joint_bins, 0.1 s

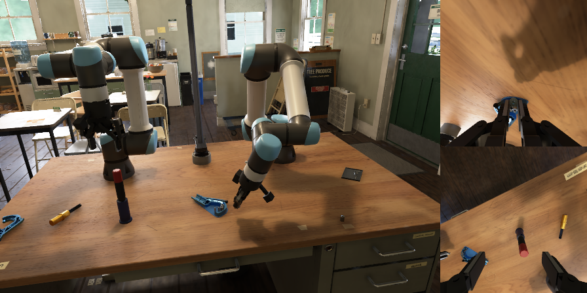R joints -5 -1 94 92 90 20, 553 -330 331, 1 0 -100, -42 -91 -1, 85. L joints 12 28 96 105 70 62, 548 92 74, -36 -28 -89, 78 -61 -12, 13. Camera 1472 -83 659, -92 12 -37, 14 99 -4

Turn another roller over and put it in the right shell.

128 128 128 128 128 128 254 134 126 129 134 138 143 1
